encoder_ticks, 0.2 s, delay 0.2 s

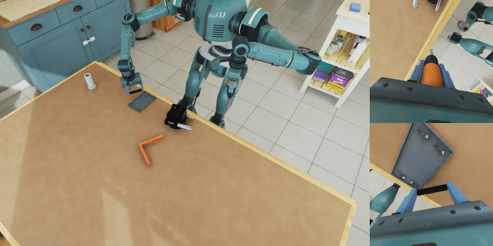R joints 69 42 -88 81 -98 84 -13, 472 -252 47, -18 -2 -98, 78 -61 -13, 74. L joints 88 71 -71 125 -80 105 -15, 350 290 292, 0 0 -100, -94 -34 0, 35. Torso joints 404. Base. Camera 1122 616 1019, -50 -39 -77, -61 79 0
2832,2529,1044,2975,935,3004,1901,74,3049,2857,1245,3470,1136,3238,1877,35,404,0,0,2048

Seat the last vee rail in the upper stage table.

2791,2499,1150,2949,1114,2952,1662,64,3050,2857,1246,3470,1138,3239,1877,26,404,0,0,2048
